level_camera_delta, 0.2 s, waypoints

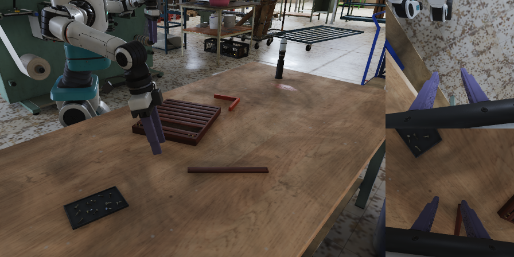R -97 430 708, 21 98 -2, 7 0 100, 51. L -231 341 1735, -1 100 0, -45 0 89, 51. Base. Camera 559, 0 47 88, 100 0 0

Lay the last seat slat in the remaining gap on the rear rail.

R526500517500496500500 L488500511500495500500 B500500472
